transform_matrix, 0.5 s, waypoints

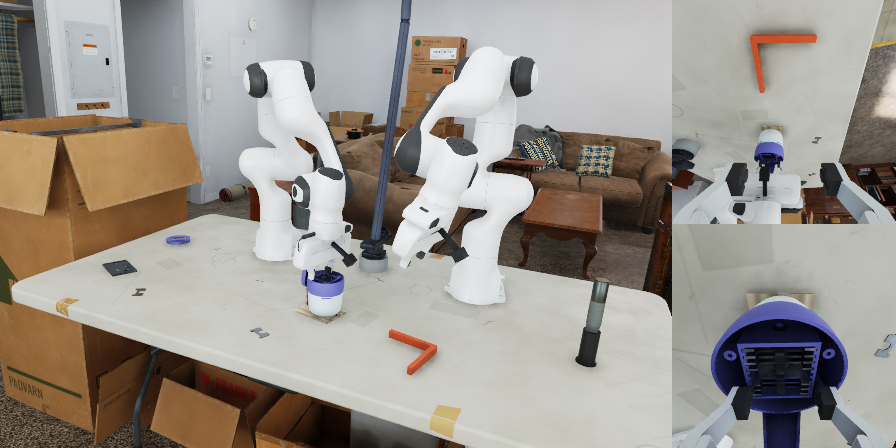R 403 -9 123, 0 -7 -100, 97 -24 2, 54. L 514 280 255, -6 -30 -95, 98 -21 0, 62. Camera 1617 576 662, -87 -39 -28, -42 91 4
right matrix: 0.242 0.970 0.003 0.403 0.968 -0.241 -0.070 -0.009 -0.067 0.020 -0.998 0.123; gripper: 0.054
left matrix: 0.196 0.979 -0.063 0.514 0.930 -0.206 -0.303 0.280 -0.310 0.001 -0.951 0.255; gripper: 0.062

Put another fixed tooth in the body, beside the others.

right matrix: 0.240 0.971 0.000 0.403 0.968 -0.240 -0.069 -0.009 -0.067 0.016 -0.998 0.167
left matrix: 0.196 0.978 -0.064 0.514 0.930 -0.206 -0.303 0.280 -0.310 0.000 -0.951 0.255
